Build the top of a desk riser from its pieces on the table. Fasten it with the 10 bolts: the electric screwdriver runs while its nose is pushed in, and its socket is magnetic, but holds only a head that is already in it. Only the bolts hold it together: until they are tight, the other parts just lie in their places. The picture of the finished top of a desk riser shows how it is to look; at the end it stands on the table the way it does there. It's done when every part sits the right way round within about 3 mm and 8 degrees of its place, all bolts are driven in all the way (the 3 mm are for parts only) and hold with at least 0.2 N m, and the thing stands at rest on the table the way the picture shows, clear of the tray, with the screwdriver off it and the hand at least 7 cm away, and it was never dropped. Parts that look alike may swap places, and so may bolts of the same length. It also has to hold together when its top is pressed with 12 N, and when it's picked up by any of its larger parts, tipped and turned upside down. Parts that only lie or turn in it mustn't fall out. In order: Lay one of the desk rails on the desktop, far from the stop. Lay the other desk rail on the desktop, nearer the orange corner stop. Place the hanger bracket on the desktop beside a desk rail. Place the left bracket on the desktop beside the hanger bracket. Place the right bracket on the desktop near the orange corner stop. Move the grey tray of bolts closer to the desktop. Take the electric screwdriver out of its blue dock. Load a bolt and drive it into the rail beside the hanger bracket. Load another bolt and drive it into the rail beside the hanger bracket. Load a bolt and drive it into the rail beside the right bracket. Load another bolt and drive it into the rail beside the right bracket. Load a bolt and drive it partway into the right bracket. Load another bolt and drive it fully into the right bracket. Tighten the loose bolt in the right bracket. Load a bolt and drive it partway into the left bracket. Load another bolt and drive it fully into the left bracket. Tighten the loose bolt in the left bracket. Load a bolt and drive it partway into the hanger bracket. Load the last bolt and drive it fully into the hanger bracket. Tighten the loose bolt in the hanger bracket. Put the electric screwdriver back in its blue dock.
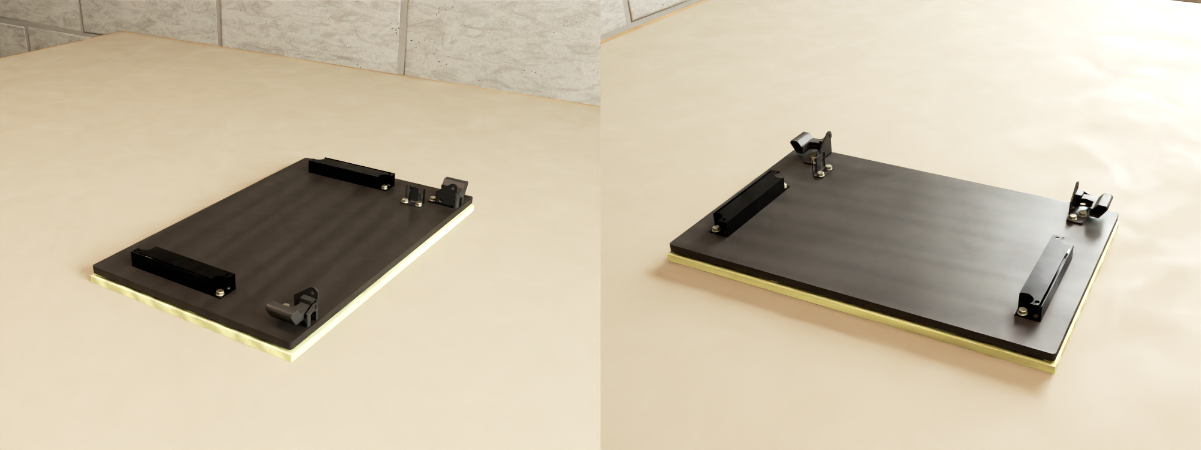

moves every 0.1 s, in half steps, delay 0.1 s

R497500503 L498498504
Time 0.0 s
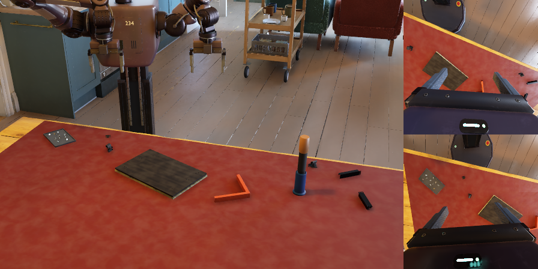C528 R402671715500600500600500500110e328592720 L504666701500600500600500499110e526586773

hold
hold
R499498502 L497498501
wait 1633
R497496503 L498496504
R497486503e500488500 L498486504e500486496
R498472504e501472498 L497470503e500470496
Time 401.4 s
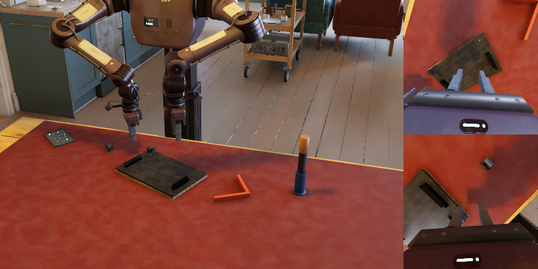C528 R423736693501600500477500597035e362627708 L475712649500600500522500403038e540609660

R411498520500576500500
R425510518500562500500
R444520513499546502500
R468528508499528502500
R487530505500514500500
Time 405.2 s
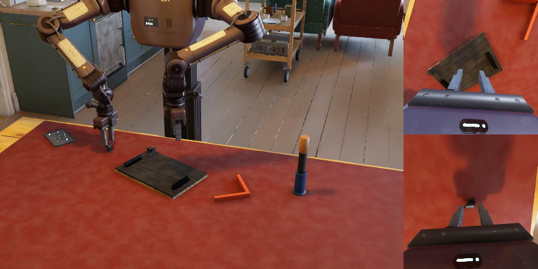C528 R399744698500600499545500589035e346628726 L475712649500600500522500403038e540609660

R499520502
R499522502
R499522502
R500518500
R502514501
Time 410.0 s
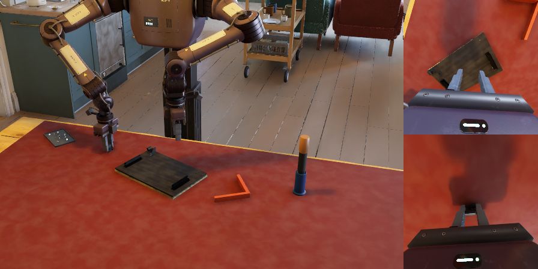C528 R398752698500600500545500589024e348632726 L475712649500600500523500403038e541610660

R502472501500498500500 L489504504507486518500
R503460499500494500500 L484506506513480530500
R507454494500482500500 L479506508516474538500
R514454488500468500500e503470477 L474506509521470542500
R520462480500450500500 L472504510525470543500
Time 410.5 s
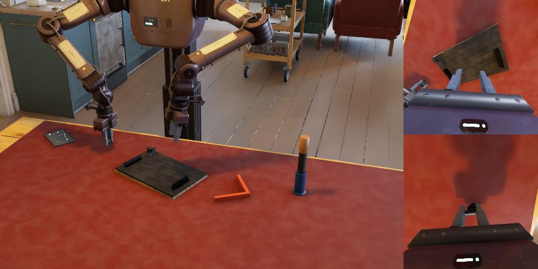C528 R399744697501600499539500592024e346628726 L471714650478597507535515408042e550613665

R525470474500434500500 L471504507527470544500
R527476473499424502500 L471504507531470544500
R531478470499420502500 L473502508534472543500
R531478468500418500500e537474450 L473500508534474543500
R531480470500418500500 L473500508536476542500e501536513
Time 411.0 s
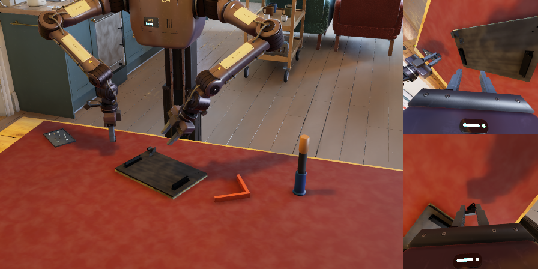C528 R406736690500600499477501597024e351622716 L463715652439577520545555429042e561622673

R531478470500418500500 L475500507539480541500
R531478470500418500500 L475498507542482540500
R529478469500418500500e532484470 L476500509543484541500
R531478470500418500500e530490476 L477498508542488538500
R531478470500418500500 L476498509541492535500
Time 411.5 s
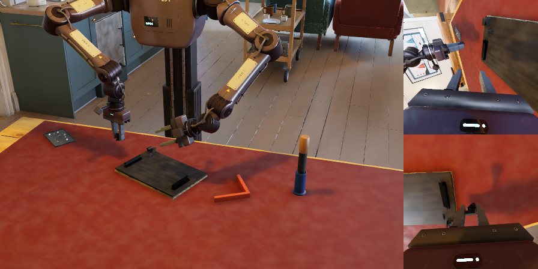C528 R415730681500600500415500552024e361614705 L457715653412538528527590465042e559634677

R530480467500418500500 L473496508538492534500
R530480467500416500500 L469498511530494526500
R531478470500416500500e532488481 L463498515521498518500
R531478470498418499500 L459498515513498510500e471534503
R530480471499418497500 L457498514
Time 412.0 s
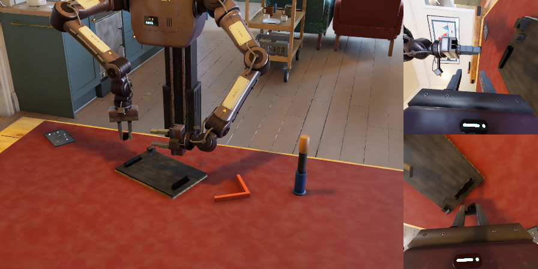C528 R423724671500600500403500475024e371609698 L449715655405503530503600497042e549649681

R530478471500418500500 L468498512500500500500
R531476468500418500500e553464477 L480496506
R529482473500426500500 L489500504e490506498
R523484477500438500500
R515488485500454500500
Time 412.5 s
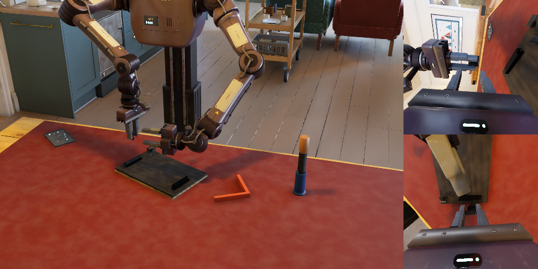C528 R432719662500600500447500415024e382602693 L442715657404501529501600499042e546652681

R509490489498470499500
R503496497498486499500 L498500504500500500500
R500498500500496500500
hold
hold
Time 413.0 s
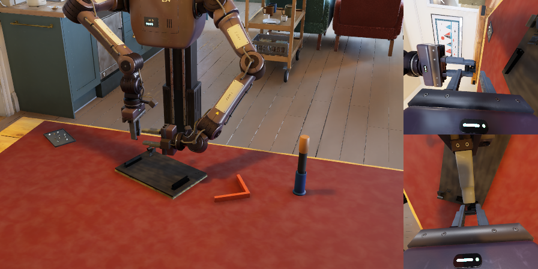C528 R435717659500600500470500404024e387600692 L442715657404501529501600499042e547653681

R498498504
hold
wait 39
L496498505
L489498506
L484496506
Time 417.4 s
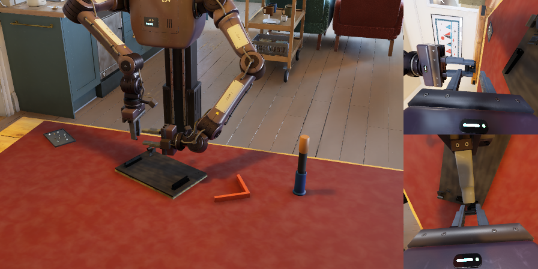C528 R434717659500600500470500405024e387600692 L442715657404501529501600499042e547653681

L479498508
L476498509
L477498508
L479498508
L480498506
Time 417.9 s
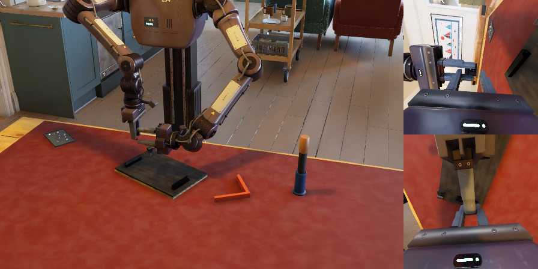C528 R434717659500600500470500405024e387600692 L436715659404501530501600500042e544654681

L482498507
L486498507
L491498505
hold
hold
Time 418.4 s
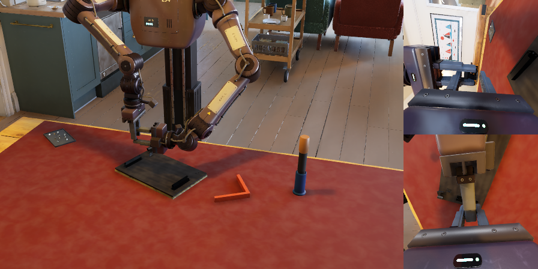C528 R434717659500600500470500405024e387600692 L432715660404501530501600500042e542655681

L499498502500500500460
L498498504500500500460
L498498504500500500460
hold
L499500502500500500467
hold
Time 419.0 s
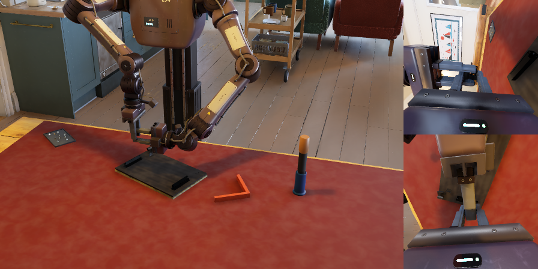C528 R434717659500600500470500405024e387600692 L432715660404501530501600500030e542655681

hold
L499498502
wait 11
R498498504500500500515
R498498504500500500514
hold
hold
hold
R499500502
hold
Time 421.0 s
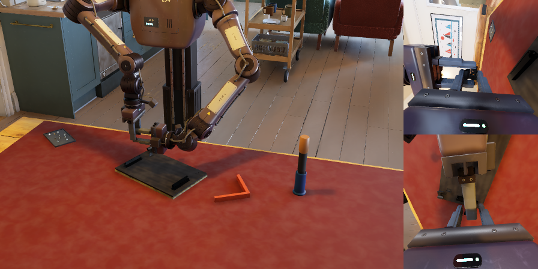C528 R434717659500600500470500405038e387600692 L432715660404501529501600500030e542655681

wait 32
R499496502
R499492502
R498488504
R498482504
R499474502 L499498502498500499500
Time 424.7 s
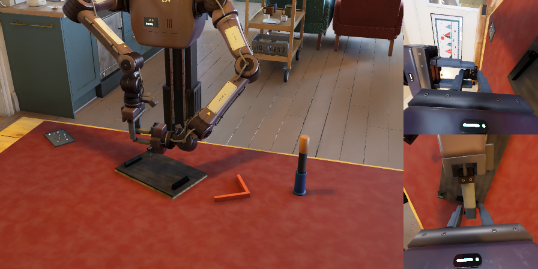C528 R434716659500600500470500405038e386599692 L432715660404501530500600500030e542655681

R499468502 L501498503496500498500
R498466504e498474504 L504500502490500498500
R498470504 L511504500477502497500
R499476502 L519506502462504497500
R499484502 L529512499446506494500
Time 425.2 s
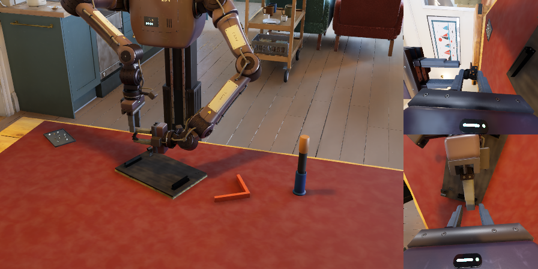C528 R435708659500600500470500405038e385593693 L433715660405505530502600491030e543653680

R498490504 L535514495434508491500
R498496504 L539514495428514491500
L542516494426518490500e519444471
L542516494428522491500
L542516494429526489500
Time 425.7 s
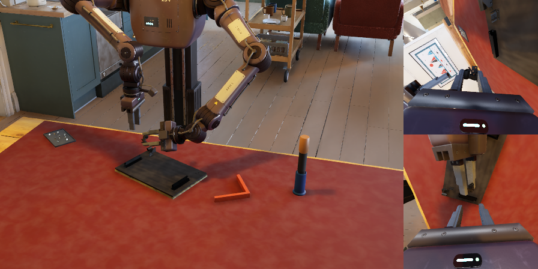C528 R435706659500600500470500405038e385592693 L443720658409530529504575434030e550641674

L544514495430530490500
R498498504 L544514495430534490500
L544514493433536488500e502452481
L544514495436540487500
L543514492438544486500
